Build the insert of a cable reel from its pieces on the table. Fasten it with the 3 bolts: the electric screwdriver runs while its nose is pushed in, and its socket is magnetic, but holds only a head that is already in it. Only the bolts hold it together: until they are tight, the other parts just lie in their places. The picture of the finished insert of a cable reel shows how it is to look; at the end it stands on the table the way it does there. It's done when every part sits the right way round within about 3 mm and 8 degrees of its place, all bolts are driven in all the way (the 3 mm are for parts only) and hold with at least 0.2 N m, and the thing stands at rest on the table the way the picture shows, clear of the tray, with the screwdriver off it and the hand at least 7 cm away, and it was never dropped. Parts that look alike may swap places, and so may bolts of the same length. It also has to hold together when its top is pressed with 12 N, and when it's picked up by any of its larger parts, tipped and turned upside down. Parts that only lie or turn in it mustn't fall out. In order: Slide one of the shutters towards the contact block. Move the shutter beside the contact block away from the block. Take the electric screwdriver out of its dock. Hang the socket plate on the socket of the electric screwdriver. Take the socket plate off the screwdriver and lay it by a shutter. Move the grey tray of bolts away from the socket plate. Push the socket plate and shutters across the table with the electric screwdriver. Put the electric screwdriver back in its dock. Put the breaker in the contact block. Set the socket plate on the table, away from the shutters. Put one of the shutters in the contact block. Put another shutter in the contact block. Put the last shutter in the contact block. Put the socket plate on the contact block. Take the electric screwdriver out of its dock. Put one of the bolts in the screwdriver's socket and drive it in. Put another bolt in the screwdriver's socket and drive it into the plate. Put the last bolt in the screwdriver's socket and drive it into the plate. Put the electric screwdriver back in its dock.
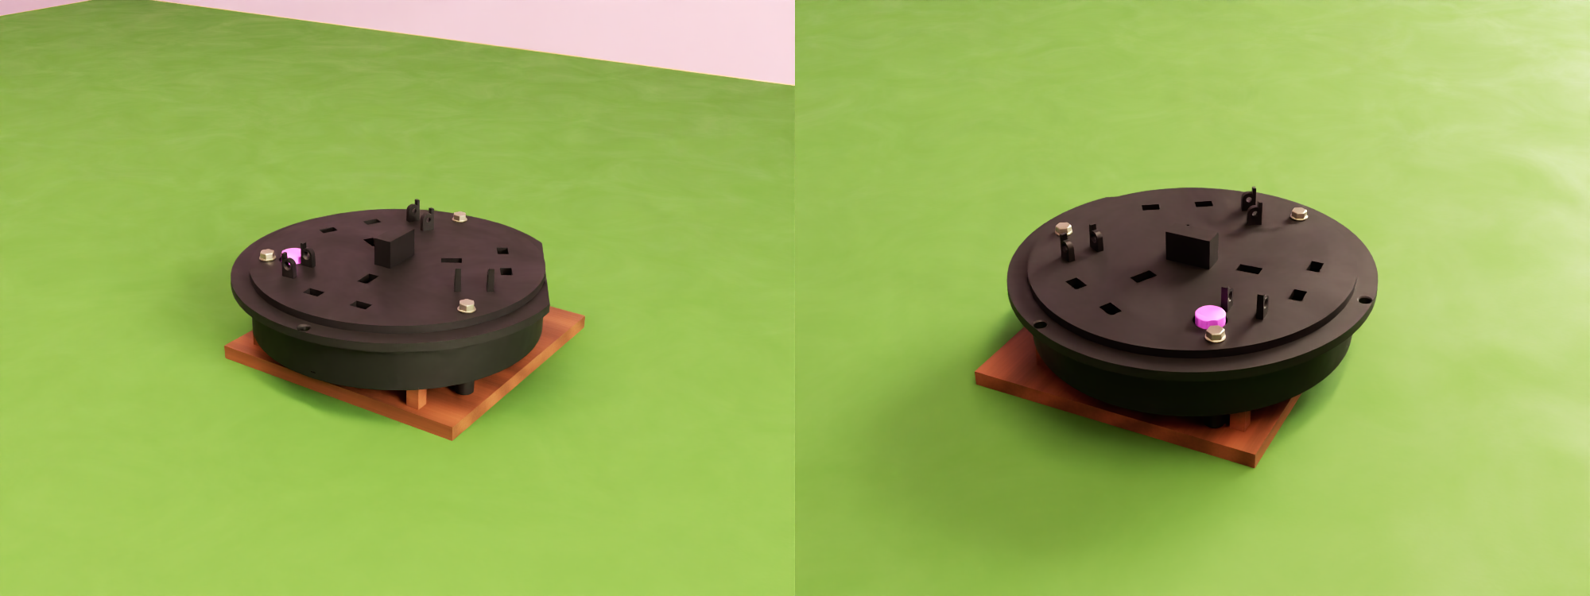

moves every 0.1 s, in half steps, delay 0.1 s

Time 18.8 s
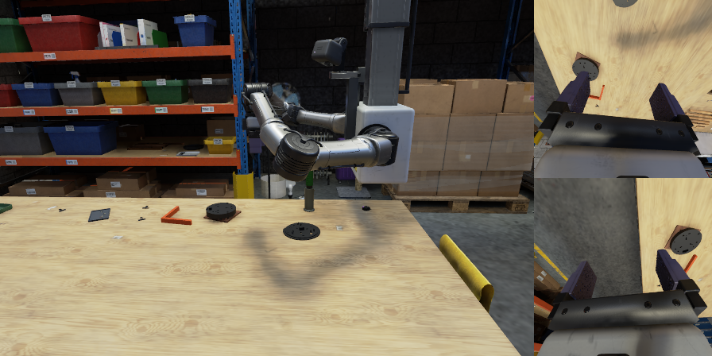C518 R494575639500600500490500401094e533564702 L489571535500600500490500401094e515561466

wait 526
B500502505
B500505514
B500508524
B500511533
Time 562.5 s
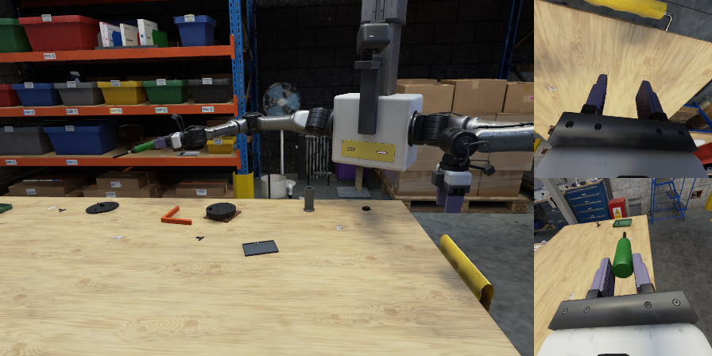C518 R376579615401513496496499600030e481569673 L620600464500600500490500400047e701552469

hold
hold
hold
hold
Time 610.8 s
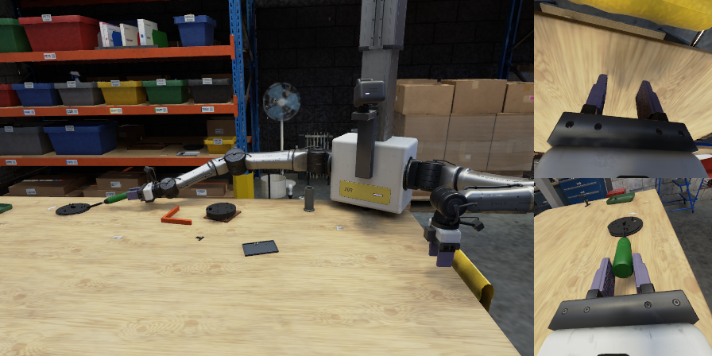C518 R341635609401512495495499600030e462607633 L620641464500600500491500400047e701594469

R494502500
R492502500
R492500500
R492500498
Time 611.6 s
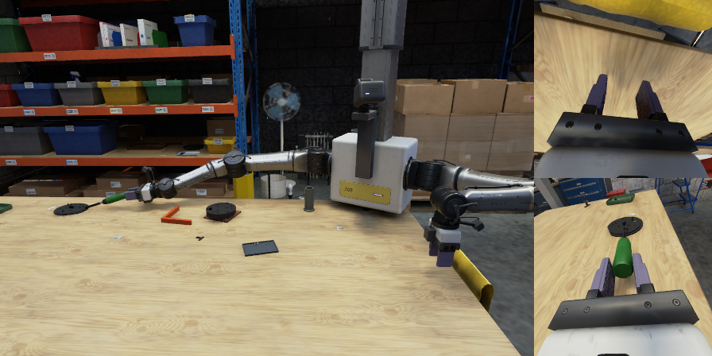C518 R338635609401511496495499600030e461609629 L620641464500600500491500400047e701594469

R496502501
hold
hold
hold
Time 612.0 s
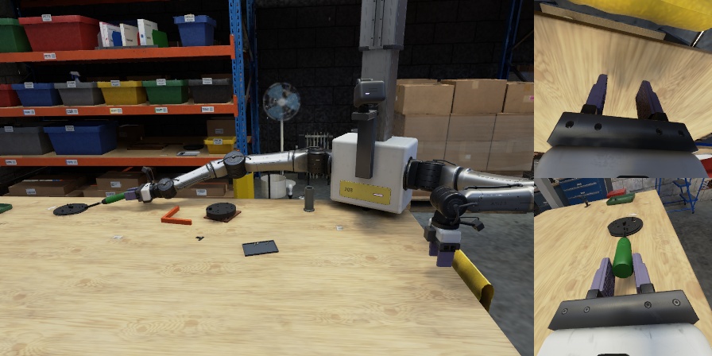C518 R338636609401511495495499600030e461610628 L620641464500600500491500400047e701594469

hold
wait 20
R498500499
hold
R498498499
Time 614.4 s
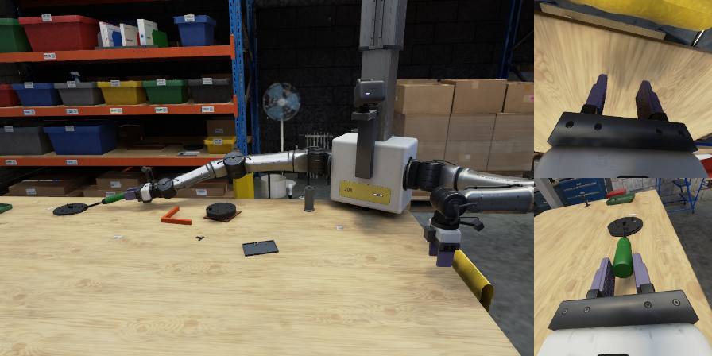C518 R338635609401512495495499600030e461610627 L620641464500600500491500400047e701594469

hold
R500498500
R500498500
R500496500
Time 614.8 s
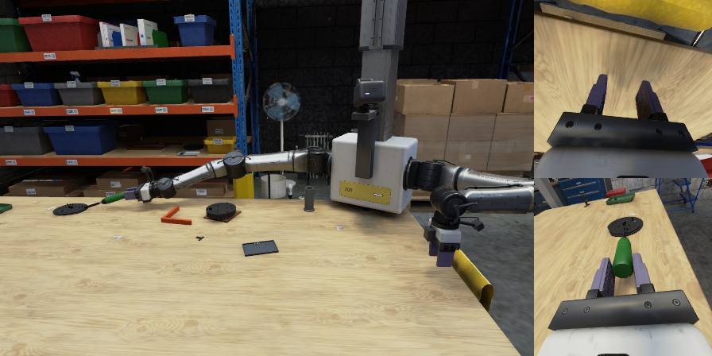C518 R338635609401512495495499600030e461609628 L620641464500600500491500400047e701594469

R500496500
R499496502
R499496502
R499494502
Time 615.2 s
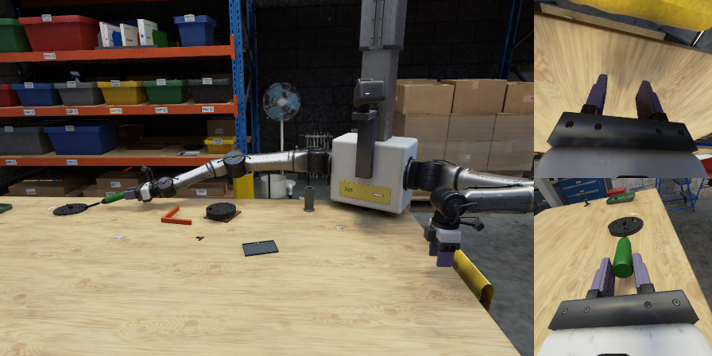C518 R338635609401513495495499600030e461609628 L620641464500600500491500400047e701594469

R498492499
R498490499
R498488499
R500486500
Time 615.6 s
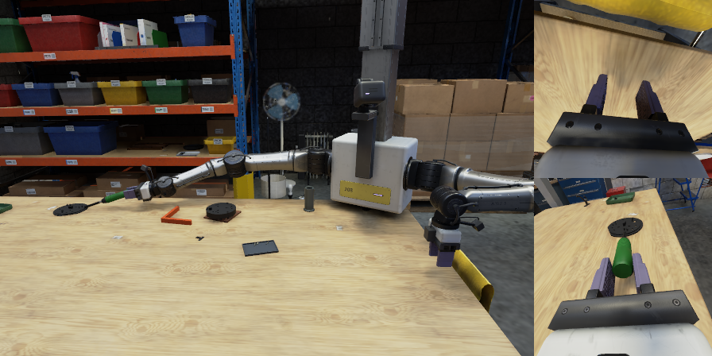C518 R338634609401513495495499600030e461608628 L620641464500600500491500400047e701594469

R502486501
R499484502
R499486502
R498488499
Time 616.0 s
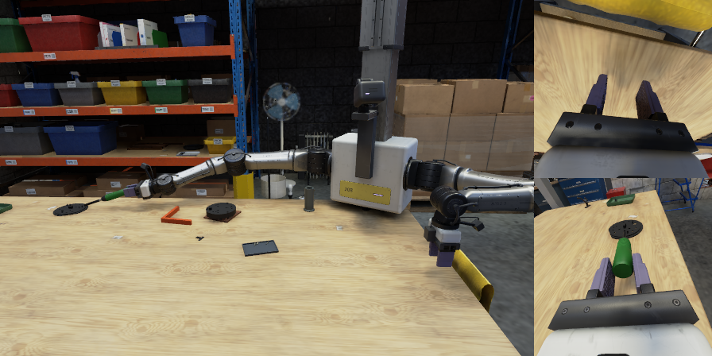C518 R338631609401513495495499600030e461606629 L620641464500600500491500400047e701594469

R501492498
R501494498
hold
hold
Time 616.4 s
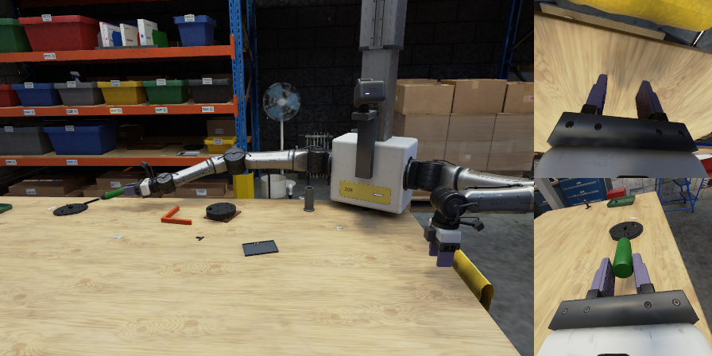C518 R338630609401513495495499600030e461606630 L620641464500600500491500400047e701594469

R498498499
hold
hold
hold
